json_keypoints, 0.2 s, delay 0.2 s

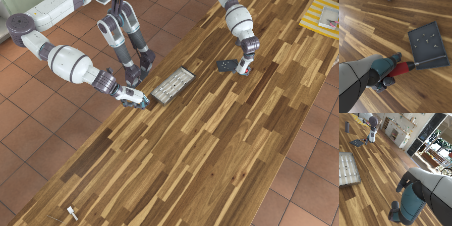R 558 -581 284, 0 0 -100, 86 51 0, 17, tips 25 32 133, 26 85 135, 9 55 93. L 890 152 53, 43 45 -78, 23 78 58, 0, tips 84 -118 98, 31 -41 84, 7 -41 73. Base. Camera 1125 -1093 1469, -30 42 -86, 82 58 0
{"right": {"points": [557.9, -581.3, 403.6, 542.3, -590.8, 283.5, 574.4, -571.9, 283.6], "thumb": [24.5, 32.0, 133.0], "index": [25.8, 84.7, 134.8], "middle": [8.7, 54.7, 92.6]}, "left": {"points": [837.5, 97.0, 146.5, 891.9, 159.3, 59.0, 887.3, 143.8, 47.3], "thumb": [83.8, -117.7, 97.9], "index": [31.5, -40.7, 84.3], "middle": [6.9, -40.6, 72.9]}, "base": [0.0, 0.0, 0.000]}

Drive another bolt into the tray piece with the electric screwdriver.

{"right": {"points": [557.6, -581.1, 403.7, 542.1, -590.6, 283.6, 574.2, -571.7, 283.7], "thumb": [24.5, 31.8, 133.0], "index": [25.8, 84.8, 134.9], "middle": [8.8, 53.9, 92.9]}, "left": {"points": [836.9, 98.3, 149.7, 891.2, 160.4, 62.0, 886.6, 144.8, 50.3], "thumb": [82.9, -117.3, 98.9], "index": [31.7, -42.3, 79.2], "middle": [6.8, -47.0, 69.8]}, "base": [0.0, -0.1, 0.000]}
